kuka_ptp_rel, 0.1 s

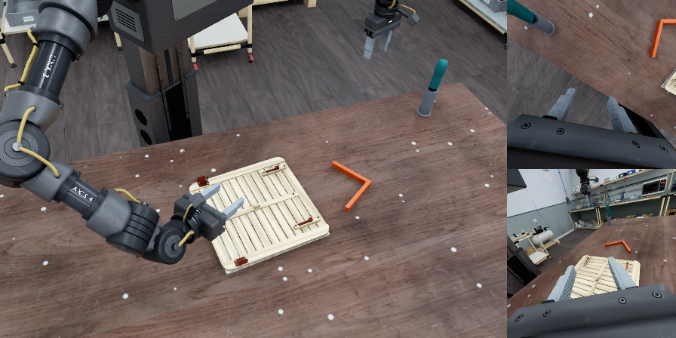R joints 52 59 -90 86 -24 56 -150, 431 -252 215, -9 97 -23, 100 9 0, 59. L joints 101 66 -117 120 -73 -4 -49, 401 431 265, 0 -1 -100, -19 -98 1, 60. Torso joints 875. Base. Camera 893 -689 1007, -44 51 -74, 75 67 1

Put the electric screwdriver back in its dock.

R: PTP_REL {A1 0.03, A2 0.02, A3 0.02, A4 0.06, A5 -0.02, A6 -0.03, A7 0.04}
L: PTP_REL {A1 0.05, A2 0.01, A3 0.00, A4 -0.01, A5 -0.03, A6 0.05, A7 -0.01}
